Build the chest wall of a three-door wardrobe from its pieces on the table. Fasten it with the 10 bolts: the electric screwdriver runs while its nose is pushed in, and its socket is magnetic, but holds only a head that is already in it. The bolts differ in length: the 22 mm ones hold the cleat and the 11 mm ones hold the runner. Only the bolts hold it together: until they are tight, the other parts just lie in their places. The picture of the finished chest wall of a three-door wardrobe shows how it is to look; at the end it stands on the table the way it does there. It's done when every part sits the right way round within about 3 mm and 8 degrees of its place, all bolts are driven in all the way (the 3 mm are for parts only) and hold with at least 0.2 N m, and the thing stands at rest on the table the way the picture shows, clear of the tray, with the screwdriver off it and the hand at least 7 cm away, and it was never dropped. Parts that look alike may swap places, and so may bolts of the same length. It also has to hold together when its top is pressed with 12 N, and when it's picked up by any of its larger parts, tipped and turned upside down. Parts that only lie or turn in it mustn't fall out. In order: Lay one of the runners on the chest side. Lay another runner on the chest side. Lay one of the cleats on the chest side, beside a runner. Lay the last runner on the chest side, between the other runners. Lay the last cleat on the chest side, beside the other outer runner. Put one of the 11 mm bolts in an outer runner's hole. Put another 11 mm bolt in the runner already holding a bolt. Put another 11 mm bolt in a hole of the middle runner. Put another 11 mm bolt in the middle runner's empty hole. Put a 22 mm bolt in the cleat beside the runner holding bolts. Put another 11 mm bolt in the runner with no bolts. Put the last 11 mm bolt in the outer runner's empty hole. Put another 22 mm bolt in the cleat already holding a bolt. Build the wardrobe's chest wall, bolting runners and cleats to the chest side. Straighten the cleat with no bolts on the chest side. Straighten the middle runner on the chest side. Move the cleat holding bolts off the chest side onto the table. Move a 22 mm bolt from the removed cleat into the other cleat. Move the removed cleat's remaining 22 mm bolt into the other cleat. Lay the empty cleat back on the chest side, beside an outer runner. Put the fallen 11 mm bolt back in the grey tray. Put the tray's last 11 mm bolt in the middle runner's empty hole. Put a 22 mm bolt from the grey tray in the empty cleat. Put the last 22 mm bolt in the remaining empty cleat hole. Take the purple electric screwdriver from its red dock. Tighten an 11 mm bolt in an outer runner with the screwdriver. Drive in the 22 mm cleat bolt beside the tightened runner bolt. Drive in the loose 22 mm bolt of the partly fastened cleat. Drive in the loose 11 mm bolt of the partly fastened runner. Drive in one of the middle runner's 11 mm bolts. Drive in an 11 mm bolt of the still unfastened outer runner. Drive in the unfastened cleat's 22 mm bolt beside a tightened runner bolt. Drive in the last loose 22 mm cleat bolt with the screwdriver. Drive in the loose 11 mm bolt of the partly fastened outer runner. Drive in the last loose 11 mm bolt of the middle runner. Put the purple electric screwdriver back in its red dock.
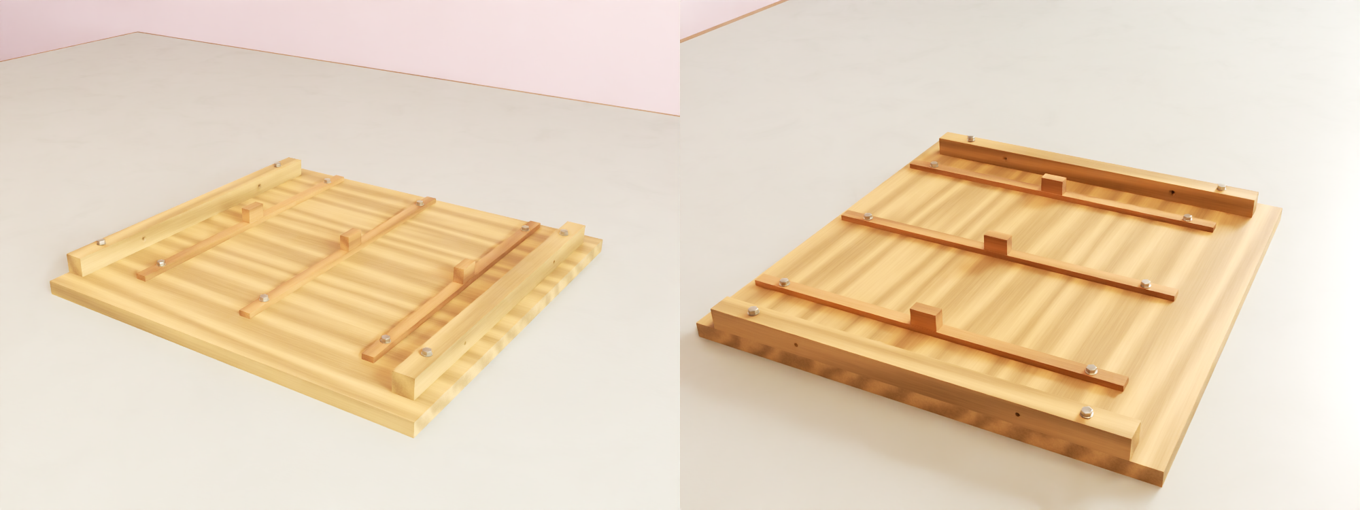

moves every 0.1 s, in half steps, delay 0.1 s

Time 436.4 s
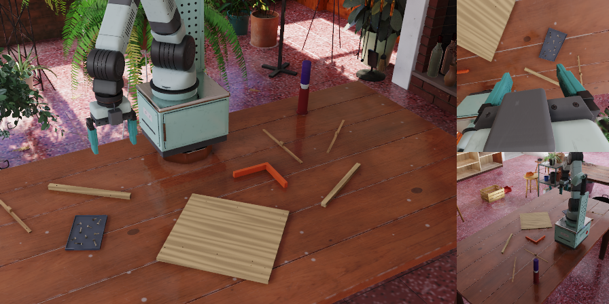C532 R427695561499600500413499451094e444589626

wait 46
R500500500500500500497
R494502500500502500500
R484506503500508500488
R466514506500516500500
R449522510500522500488
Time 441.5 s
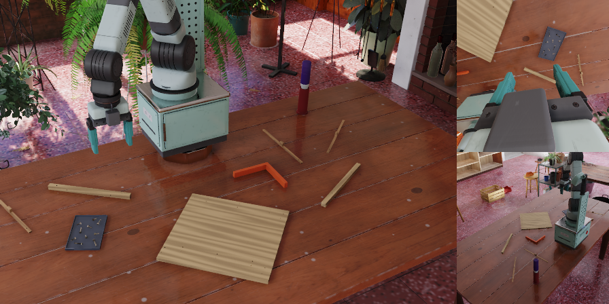C532 R425695562499600500411499454082e444590626

R431532515500530500500
R423538515500534500491
R419542518500536500500
R417546518500536500491
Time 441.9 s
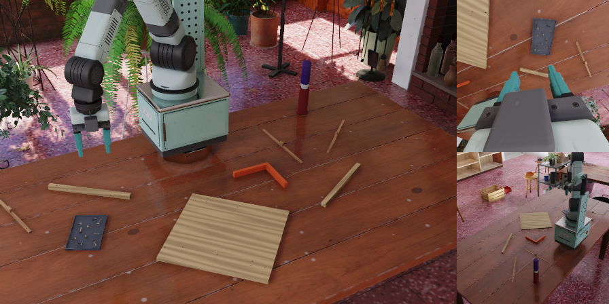C532 R410702565500600500403500475061e439592623

R419548518500536500500
R419552518500538502493
R421554518500538500500
R419558518500538500494
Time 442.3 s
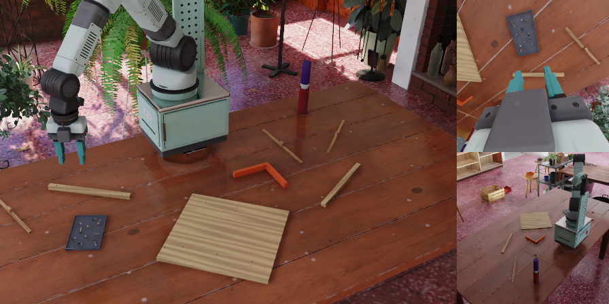C532 R393713569500600501400500502045e430598618

R419560518500536500500
R415560518498536502496
R413562518498538502500
R415564518500538500497
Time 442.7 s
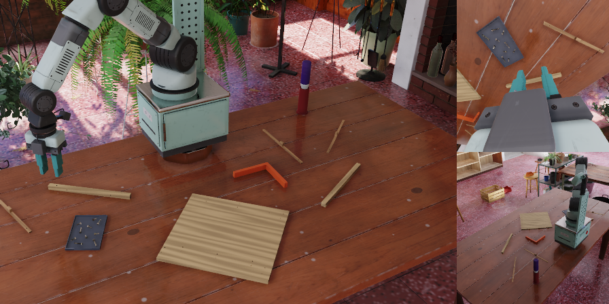C532 R376725572500600500404500528035e419608612

R419568518500536500500
R417572518500536502500
R419572518500536502500
R421570520500536500500
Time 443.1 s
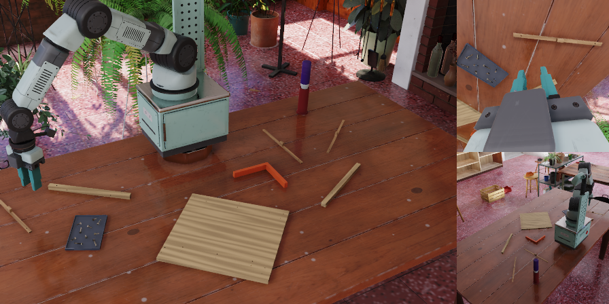C532 R358740576500600501415499553032e407621608

R427564517498532500500
R435558515498528500503
R453544509500520502500
R468528506500514502500
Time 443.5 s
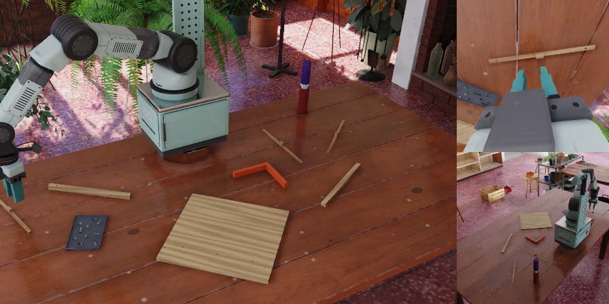C532 R344753580500600500429500570033e397636608

R484512503500506502495
R494504502500502500500
hold
hold
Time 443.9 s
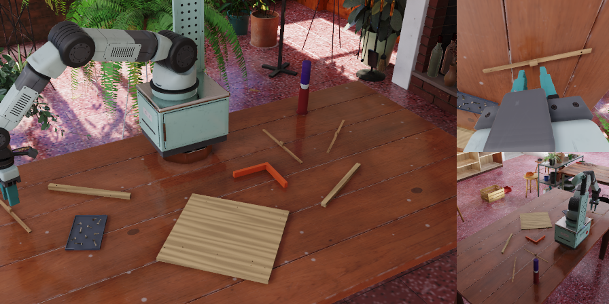C532 R341755580500600501432499573030e394641608

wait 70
R498502500
R494508496
R490516495
R488530495500498500500
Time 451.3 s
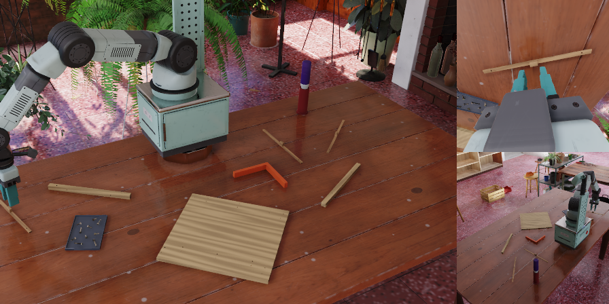C532 R340756580500600501432499573030e394642608

R488538497
R494534498
R498522498
hold
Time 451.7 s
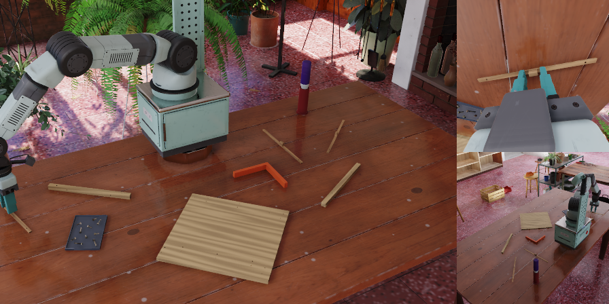C532 R338762579500600501431499573030e392649607

hold
hold
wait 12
R500500500500500500470
hold
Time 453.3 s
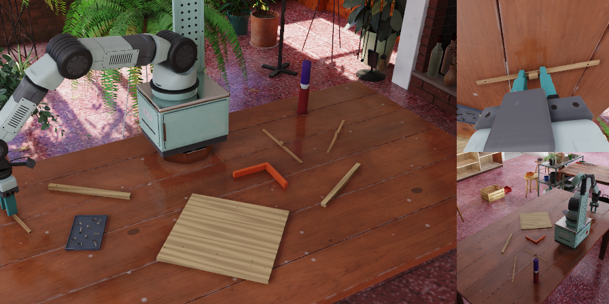C532 R338764579500600501431499573030e392650607

hold
hold
hold
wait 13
R500494502
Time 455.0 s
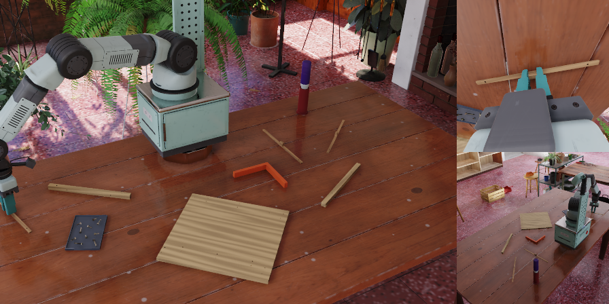C532 R338764579500600501431499573017e392650607

R500484502
R512468501500502500500
R534454500500506500500
R560452498500512500500
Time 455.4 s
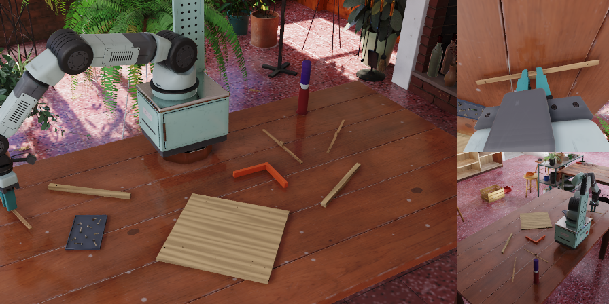C532 R340759579500600500432499573017e393647607

R584462494500518500500
R602472491500522500500
R607480488500522498500
R607486488500522498500
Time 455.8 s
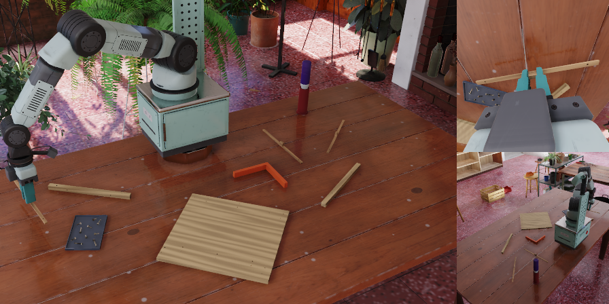C532 R358752578499600500442500582017e403632604

R610490490502522500500
R612492490502524500500
R610492490500524500500
R608492490500522498500
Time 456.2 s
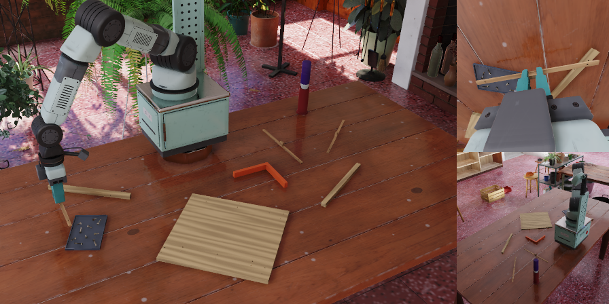C532 R381750576499600500457500590017e417623600

R612490490500522498500
R609492488500524500500
R601494487500522500500
R597496489500522498500
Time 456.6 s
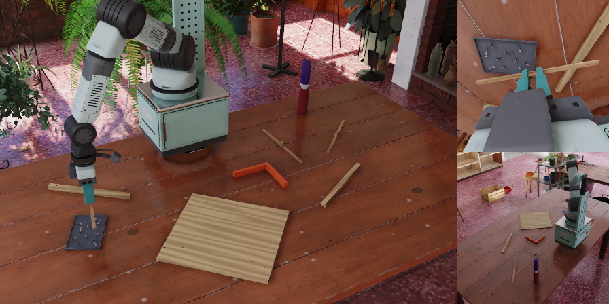C532 R404748573499600500473500596017e432617597

R602496491500522498500
R610498490500524500500
R612502492500524500500
R610506492500522500500
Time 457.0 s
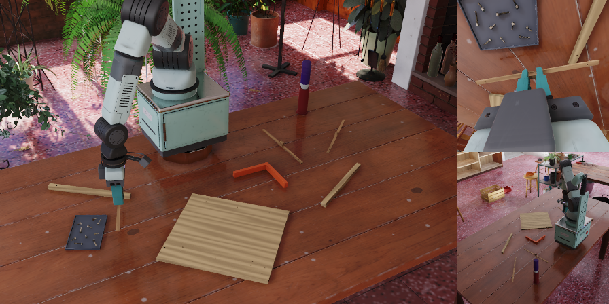C532 R426747571500600500489500599017e448614596

R612510494500522498500
R614508494500522498500
R610504492500522500500
R613504486500524500500
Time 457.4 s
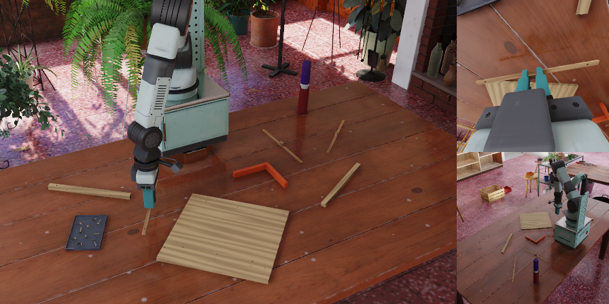C532 R449749570500600499505501600017e464615595

R611508482500524500500
R603514485500522500500
R593518489500518500500
R570522495500514500500
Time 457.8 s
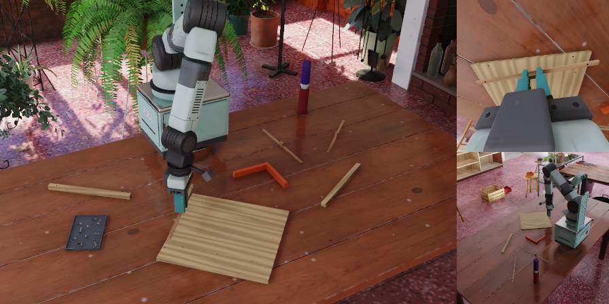C532 R472751567500600500522500598017e485618598

R536524499
R514520501500504498500
hold
R500502500
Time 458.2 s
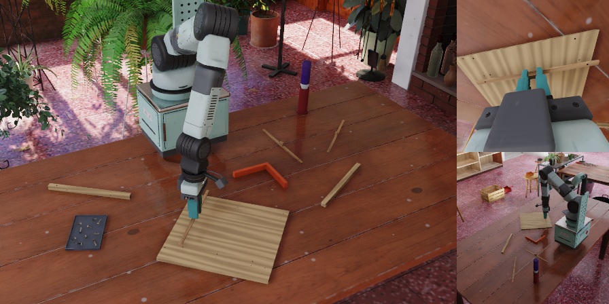C532 R479755566500600500527500596017e493622598

hold
R500500500
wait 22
R500508500
R500516498502500500500
R500520498
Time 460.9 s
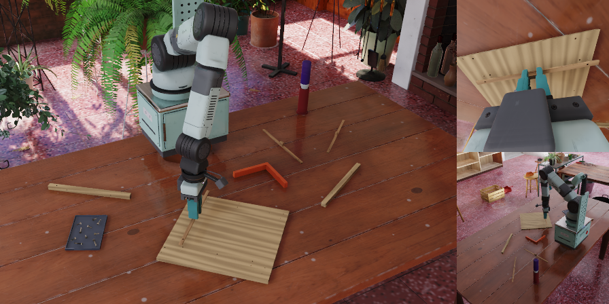C532 R479756566500600500527500596017e492623597

R500518498
R500510500500502500500
hold
R500500500
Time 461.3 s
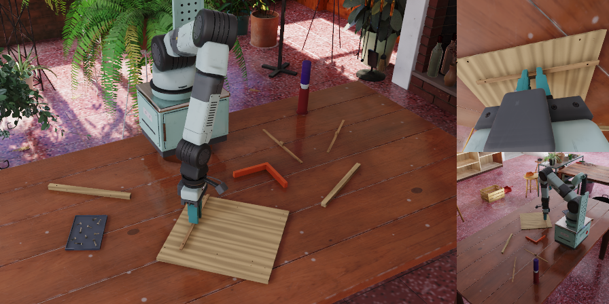C532 R479759566500600501527499596017e492626595

hold
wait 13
R500502500
R500504500
R500506500
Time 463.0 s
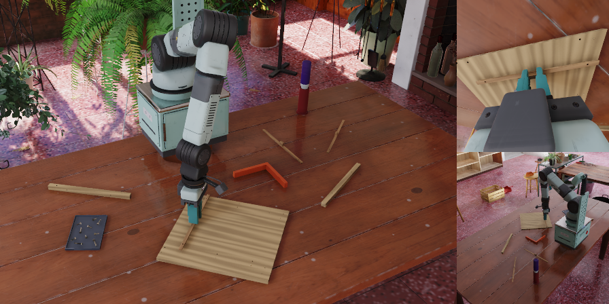C532 R479760566500600501528499596017e492626595

R500506500
R500506500
R500506500
R500506500
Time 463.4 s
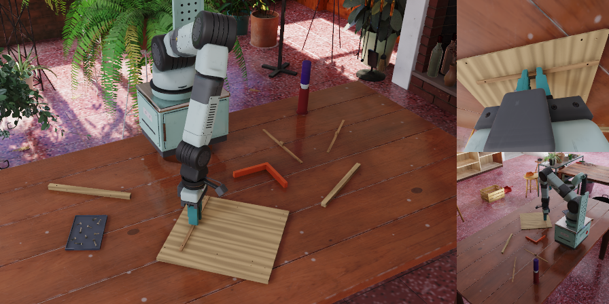C532 R479761566500600501528499596017e492627595

R500506502
R500506502
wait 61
R498504502
R498504502500500500515
R498502502500500500509
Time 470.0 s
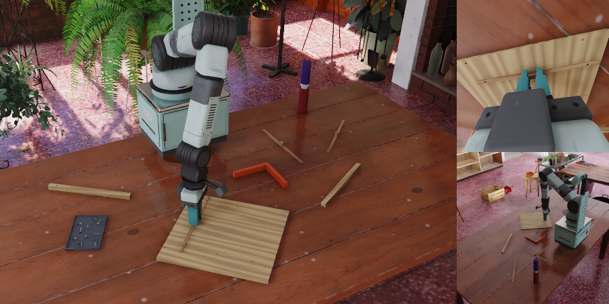C532 R479761566500600500528500596017e491627594

hold
hold
R500502500
hold
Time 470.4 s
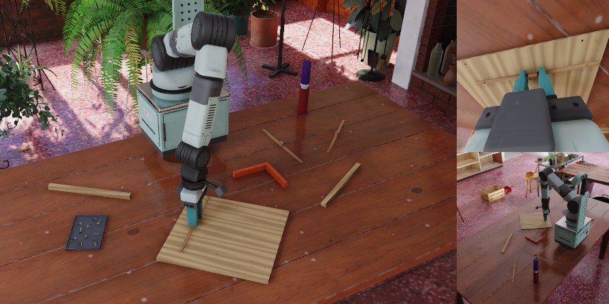C532 R479761566500600500528500596026e491627594

R500496500
R500484500
R504470504500498500504
R519454515500496500500
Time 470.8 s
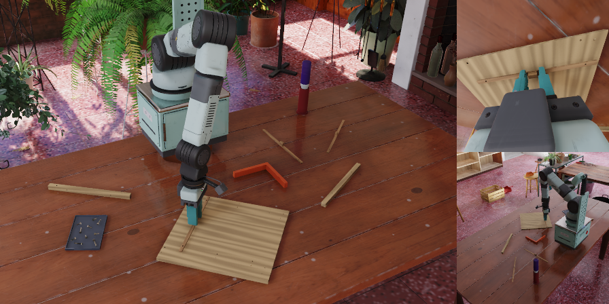C532 R479759566500600500528500596026e491626595

R540450529500492500500
R561458542500488502500
R576468555502486502500
R584478560500484500500
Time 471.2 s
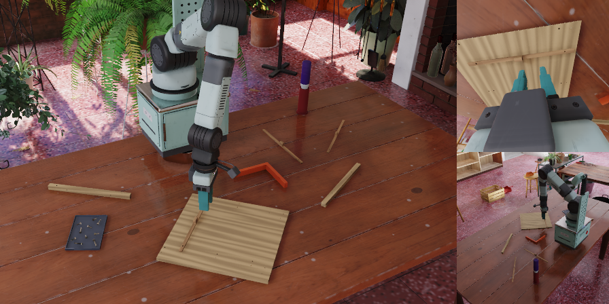C532 R488750573500600500521500598030e497618604

R591484566500484500500
R593486572500482500500
R589488574500484500500
R586490578500482500500
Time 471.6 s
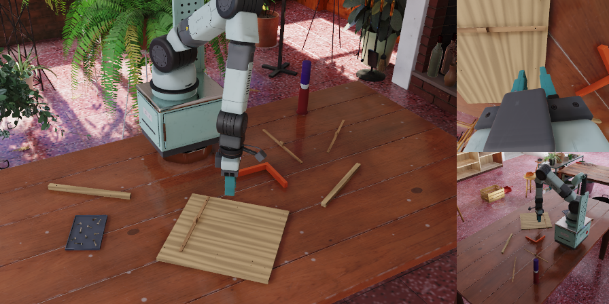C532 R507746587500600500509500600030e508613617

R578492579500482500500
R572492579502482500500
R570494579502484500500
R572496583500484500500
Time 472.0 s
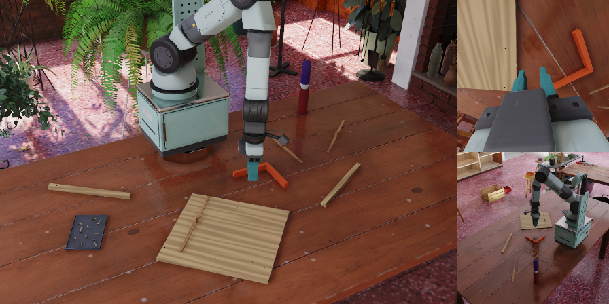C532 R523745604499600500496500600030e517610632

R568500589500482498500
R561502596500482498500
R553502599500482500500
R547506599500482500500
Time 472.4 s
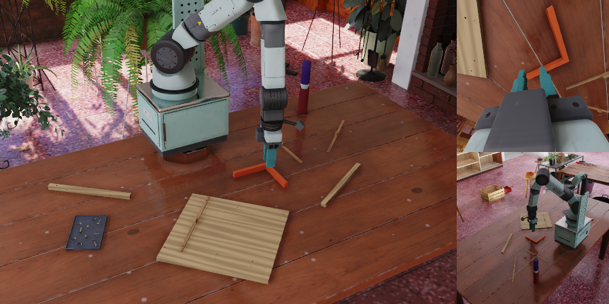C532 R537745623500600500484500599030e523610647

R543510599500482500500
R539512600500482500500
R537514604500482500500
R529520602500482500500
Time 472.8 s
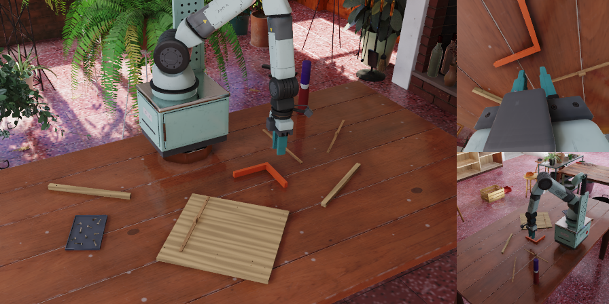C532 R546747644500600500471500596030e527611663

R525522602500482500500
R521524605502482500500
R519522601502484500500
R514518591500486500500
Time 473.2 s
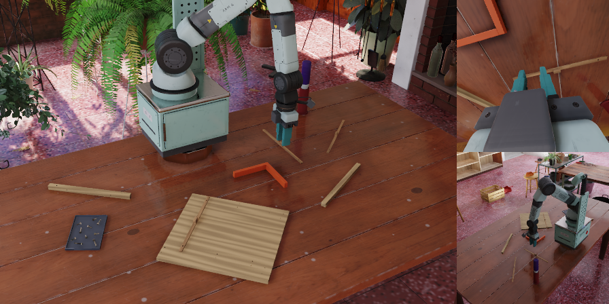C532 R551751665500600500459500591030e530615679

R509514574500488498500
R505508550500492498500
R506506530500496500500
R503502512500498500500
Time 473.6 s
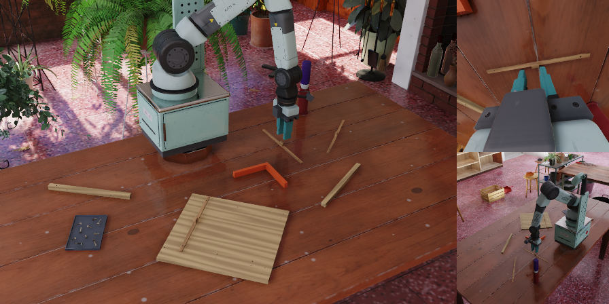C532 R553754679500600499452501588030e529618690

hold
hold
hold
hold
hold
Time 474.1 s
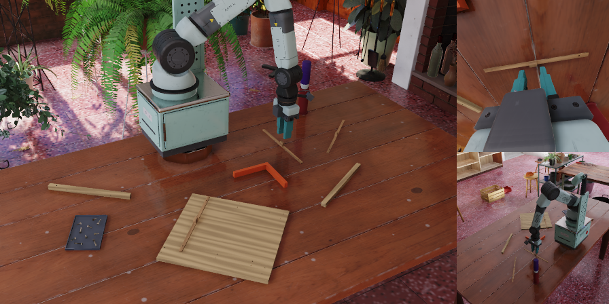C532 R553754680500600500452501588030e529618692

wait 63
R500502500
R498508500
R496516498
R494530498500502500500
R494540498
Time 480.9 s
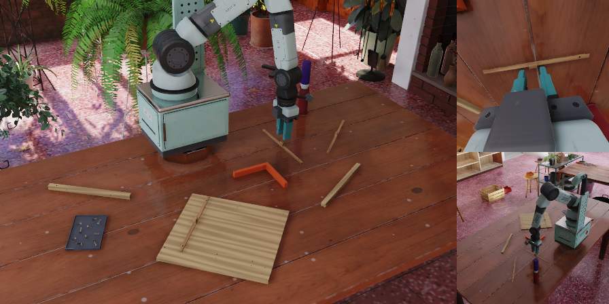C532 R552756680500600499452501588030e530619691

R496536498
R500524500
hold
hold
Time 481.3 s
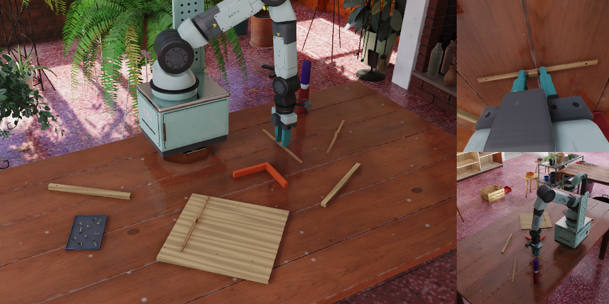C532 R552763680500600500452500588030e535624686

R500500500
hold
hold
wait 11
R500500500500502500470
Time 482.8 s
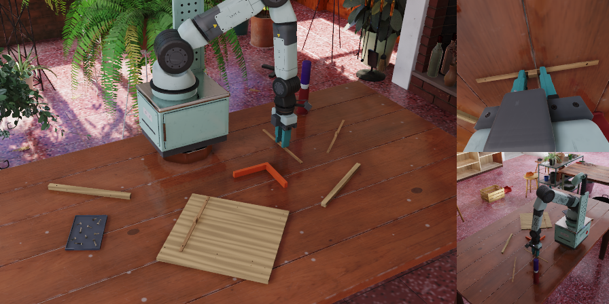C532 R552763680500600500452500588030e535625686

hold
hold
hold
hold
hold
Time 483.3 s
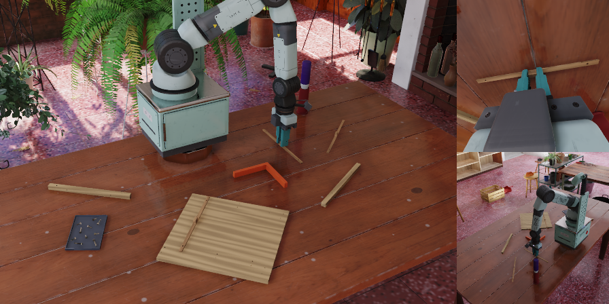C532 R552763680500600500453500588017e535625686

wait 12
R500498500
R500490500
R498478498
R493460482500502500500
R487450461500506500500
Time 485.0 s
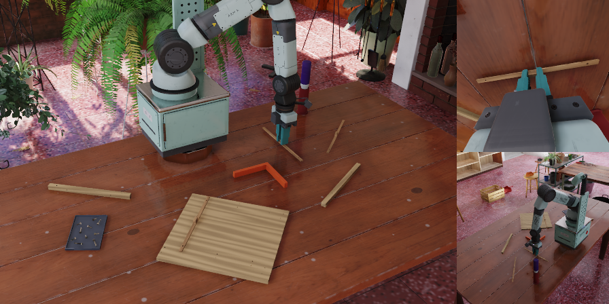C532 R551760680500600500453500588017e534623687

R485454429500512500500
R483466405500516502500
R483478395500518502500
R482484389500520500500
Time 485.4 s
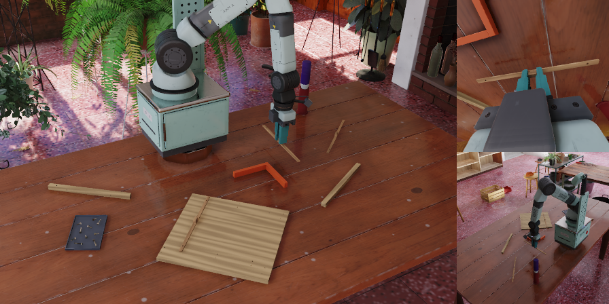C532 R548751664500600500461500592017e530615679

R480488389500520500500
R480490391500518500500
R480492391500518500500
R478492387500518500500
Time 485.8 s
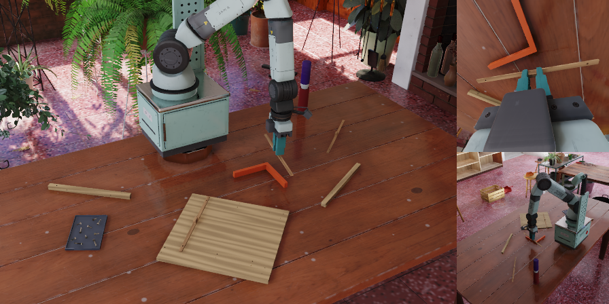C532 R544749641500600500475500597017e529612662

R474494390500518500500
R474494392498520500500
R477494395498518500500
R478494391500518500500
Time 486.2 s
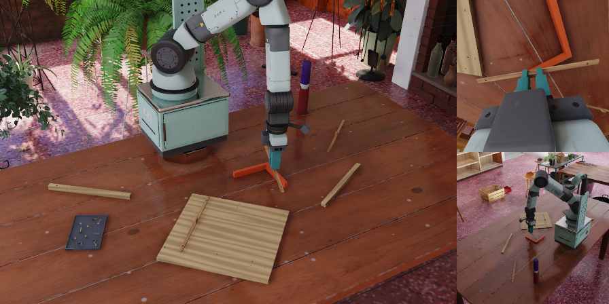C532 R539747617500600500488500599017e526613648

R478498393500518500500
R481502395498520500500
R481508395498518500500
R480512391500518500500
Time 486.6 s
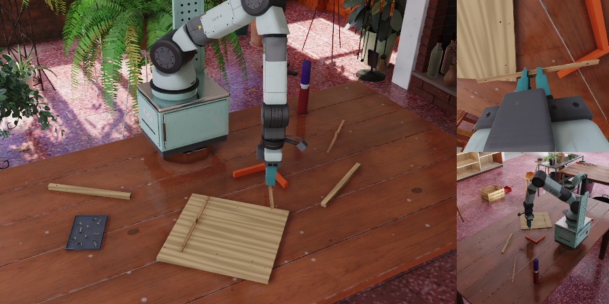C532 R535747595500600500502500600017e525617636

R476512391500518500500
R477510395500518500500
R476508393500520500500
R477510397498518500500
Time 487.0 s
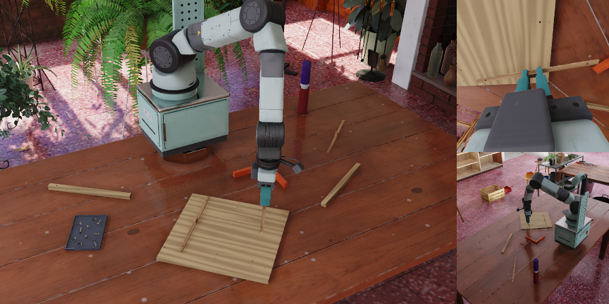C532 R530750573499600501515500599017e525626624

R477514407498516500500
R481518423500514498500
R489522451
R496522476498504500500
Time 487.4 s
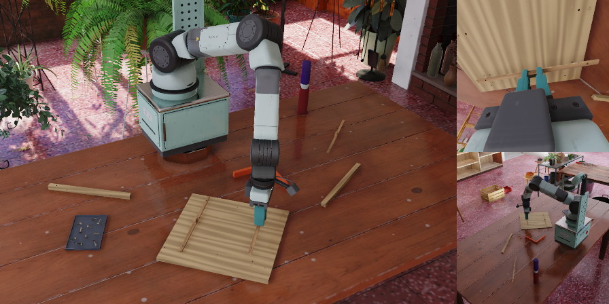C532 R525753554500600501526500596017e522635613

R502514494
hold
R500500500
hold
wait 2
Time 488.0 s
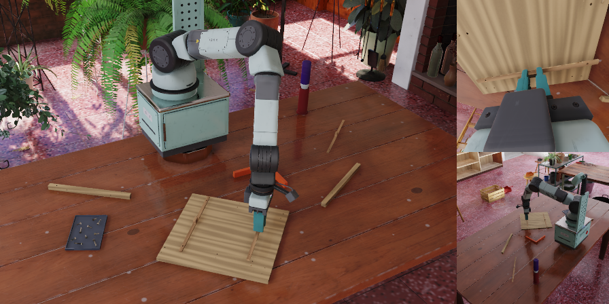C532 R525755553499600500527501596017e522639611

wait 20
R500502500
R504508500502500498500
R510514499
R510520501
R508520501
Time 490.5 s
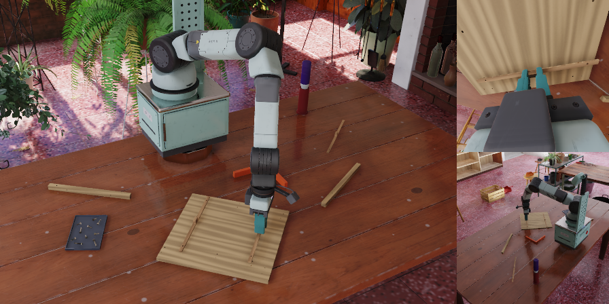C532 R526757553500600501527500596017e522640610

R504514500
hold
hold
hold
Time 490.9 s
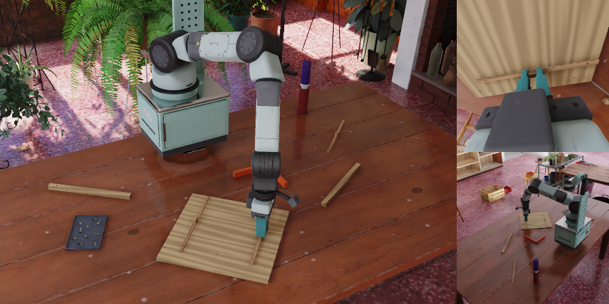C532 R527760553500600500527500596017e522642609

hold
hold
hold
hold
hold
hold
hold
hold
hold
hold
hold
hold
hold
hold
R502498498
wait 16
R500502500
R500504500
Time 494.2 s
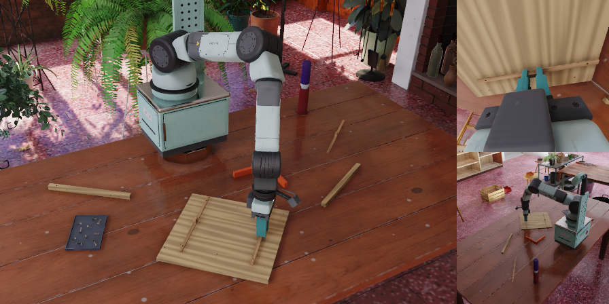C532 R527759553500600500527500596017e522642609

R500506500
R500506500
R500506500
R500506500
